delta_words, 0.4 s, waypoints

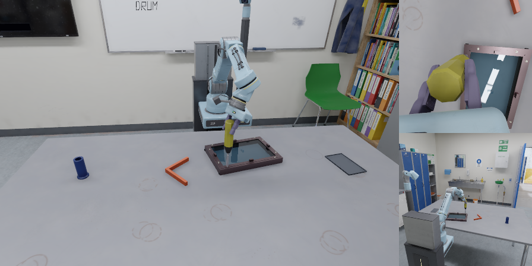R 106 439 853, -41 87 -27, -54 1 84, 34. Base. Camera 1414, 0 48 88, 100 0 0

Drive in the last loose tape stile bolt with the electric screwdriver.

R down 4 tipaway 0 close 10
